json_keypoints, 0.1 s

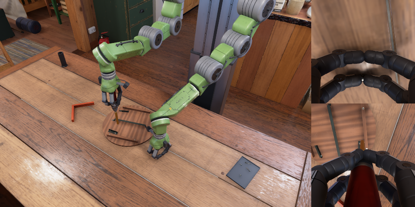R 585 -200 1015, 1 2 -100, 97 24 1, 0, tips 20 -5 145, 18 6 145, -18 8 145, -18 -11 146. L 553 32 760, 0 0 -100, -96 27 0, 0, tips 19 7 130, 18 -6 130, -18 -8 131, -18 8 131. Base. Camera 1109 389 1710, -61 -41 -68, -56 83 0
{"right": {"points": [584.5, -202.4, 1135.1, 575.5, -202.7, 1015.0, 594.9, -197.8, 1015.2], "thumb": [19.6, -5.2, 145.4], "index": [18.4, 6.3, 145.2], "middle": [-18.4, 8.2, 145.4], "ring": [-18.4, -10.7, 145.8]}, "left": {"points": [553.5, 32.6, 880.2, 543.3, 34.8, 760.2, 562.6, 29.3, 760.1], "thumb": [18.8, 7.3, 129.8], "index": [18.4, -5.8, 129.6], "middle": [-18.4, -8.4, 130.9], "ring": [-18.4, 8.0, 130.8]}, "base": [0.0, 0.0, 0.000]}

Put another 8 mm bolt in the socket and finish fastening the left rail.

{"right": {"points": [584.4, -202.3, 1136.0, 575.4, -202.7, 1015.9, 594.8, -197.8, 1016.1], "thumb": [18.0, 3.4, 141.3], "index": [18.4, -6.7, 138.9], "middle": [-18.4, -5.1, 138.6], "ring": [-18.4, 3.5, 139.3]}, "left": {"points": [552.9, 33.0, 885.0, 542.8, 35.2, 765.1, 562.0, 29.8, 765.0], "thumb": [18.8, 5.9, 129.0], "index": [18.4, -3.6, 128.2], "middle": [-18.4, -3.4, 128.5], "ring": [-18.4, 3.3, 127.8]}, "base": [0.0, 0.1, 0.000]}
